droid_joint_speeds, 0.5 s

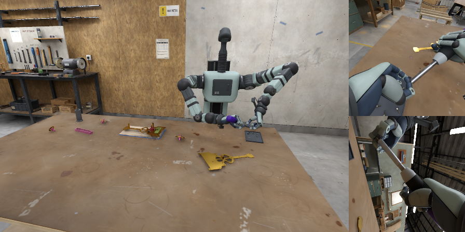R joints 100 17 29 87 -59 21 -111, 614 31 112, 77 46 -43, 1 67 74, 0, tips 29 54 86, 17 31 58, 4 30 58, -7 27 54. L joints 127 42 36 122 19 15 26, 498 104 70, 5 -77 -63, -85 -36 38, 0, tips 15 -32 90, 16 -43 92, 5 -38 53, -9 -36 47. Torso joints 602. Base. Camera 1568 -277 526, -94 -6 -34, -6 100 0

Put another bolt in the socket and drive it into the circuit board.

[0.00, -0.01, 0.01, -0.03, 0.02, 0.00, 0.02, 1.00, 0.000, 0.000, 0.000, 0.000, 0.000, 0.000, 0.000, 0.000, 0.000, 0.000, 0.000, 0.000, 0.00, 0.00, 0.00, 0.00, 0.00, 0.00, 0.00, 1.00, 0.000, 0.000, 0.000, 0.000, 0.000, 0.000, 0.000, 0.000, 0.000, 0.000, 0.000, 0.000, 0.000, 0.000, 0.000, 0.000]
